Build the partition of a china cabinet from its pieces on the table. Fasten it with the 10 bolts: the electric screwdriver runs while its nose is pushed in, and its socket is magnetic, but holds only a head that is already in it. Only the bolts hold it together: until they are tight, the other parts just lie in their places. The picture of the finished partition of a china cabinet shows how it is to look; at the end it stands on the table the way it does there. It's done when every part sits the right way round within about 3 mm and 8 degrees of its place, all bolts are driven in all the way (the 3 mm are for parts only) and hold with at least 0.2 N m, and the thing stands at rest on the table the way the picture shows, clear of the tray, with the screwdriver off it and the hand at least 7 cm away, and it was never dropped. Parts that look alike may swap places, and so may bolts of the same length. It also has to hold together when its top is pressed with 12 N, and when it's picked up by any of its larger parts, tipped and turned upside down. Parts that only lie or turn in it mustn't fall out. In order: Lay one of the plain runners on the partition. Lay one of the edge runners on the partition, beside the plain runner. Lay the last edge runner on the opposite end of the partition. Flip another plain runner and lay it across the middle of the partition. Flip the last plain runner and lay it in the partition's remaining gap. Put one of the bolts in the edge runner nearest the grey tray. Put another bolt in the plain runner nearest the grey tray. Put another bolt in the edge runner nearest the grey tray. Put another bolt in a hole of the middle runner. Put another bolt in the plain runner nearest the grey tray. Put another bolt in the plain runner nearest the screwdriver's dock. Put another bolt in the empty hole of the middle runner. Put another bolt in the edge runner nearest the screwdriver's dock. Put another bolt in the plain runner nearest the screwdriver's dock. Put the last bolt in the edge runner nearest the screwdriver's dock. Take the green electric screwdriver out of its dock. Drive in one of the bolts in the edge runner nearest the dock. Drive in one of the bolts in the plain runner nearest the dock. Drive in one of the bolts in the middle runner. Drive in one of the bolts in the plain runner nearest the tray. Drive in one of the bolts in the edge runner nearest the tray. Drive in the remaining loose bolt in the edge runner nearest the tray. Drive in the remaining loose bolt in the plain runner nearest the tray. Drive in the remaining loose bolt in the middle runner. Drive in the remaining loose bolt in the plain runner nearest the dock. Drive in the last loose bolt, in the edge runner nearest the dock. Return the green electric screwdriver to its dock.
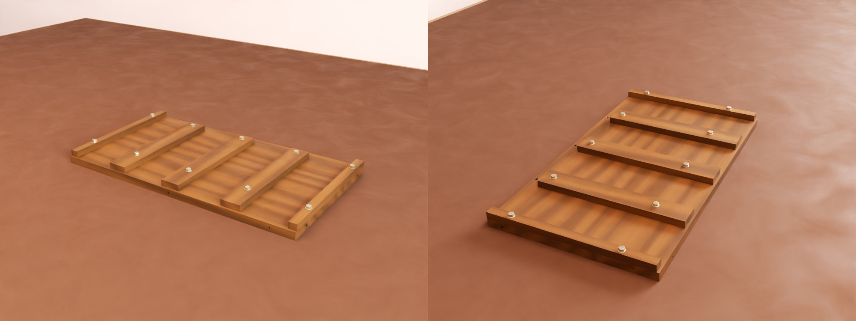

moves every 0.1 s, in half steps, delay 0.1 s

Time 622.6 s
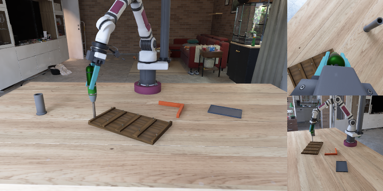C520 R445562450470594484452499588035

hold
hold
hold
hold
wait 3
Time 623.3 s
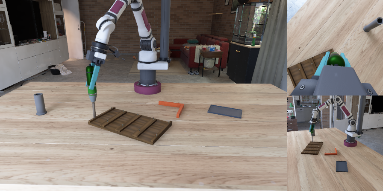C520 R445562450470594484452500588035

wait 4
R500504500
R500500500
R500498500
R500498500
R494498499500500497500
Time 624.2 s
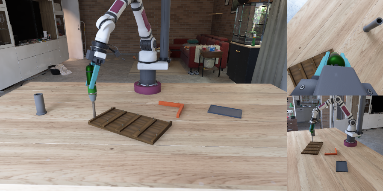C520 R445561450470594484452500588035

R488500497502500489500
R478500494504500482500
R474502492506500481500
R470502490504502479500
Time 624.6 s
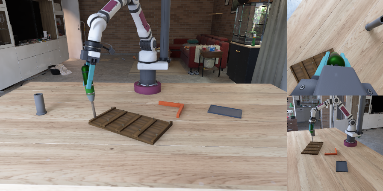C520 R442561449481597487452502588035

R467502490504502479500
R464504489503500478500
R466506491506500478500
R467510490506500478500
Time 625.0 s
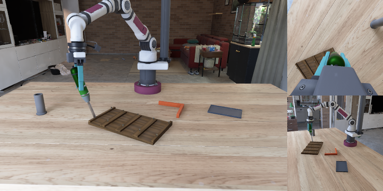C520 R436562447497600491453506588035

R469512488504500479500
R474506492504500485500
R486496495
R495490496
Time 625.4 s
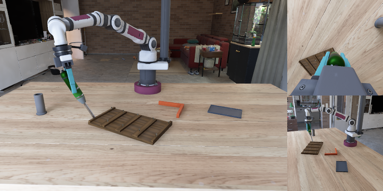C520 R429565446514599497454510588035

R500486497498500504500
R502488499496500505500
R503492500
hold
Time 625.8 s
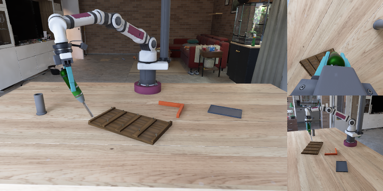C520 R429563445511599495454510588035

hold
hold
hold
hold
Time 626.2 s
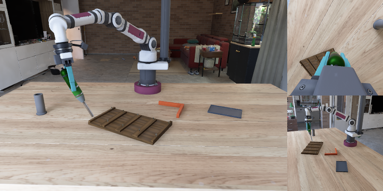C520 R429563445511599495454510588035

hold
hold
hold
hold
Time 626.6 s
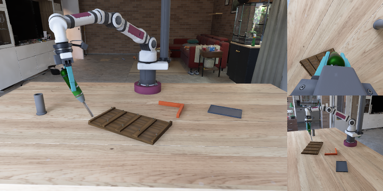C520 R429563445511599495454510588035

hold
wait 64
R508488497502500503500
R521476492502498509500
R541470484502494516500
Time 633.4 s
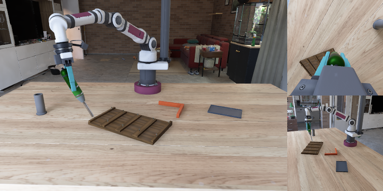C520 R430562445510599495454509588035

R563470478501492524500
R576474478497490530500
R580476483494488529500
R573482490491488524500
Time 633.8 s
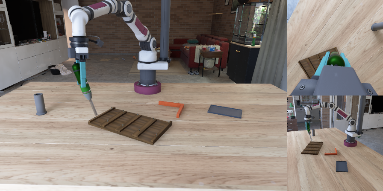C520 R442557441492600495448501585035

R564488495490490520500
R553494500490492513500
R540500503490494510500
R526506505492496506500
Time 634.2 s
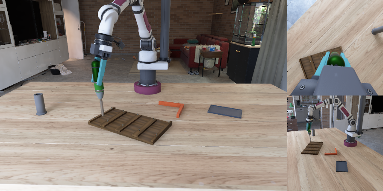C520 R456554439477596485442498581035

R515512504
R507512502498498501500
hold
hold
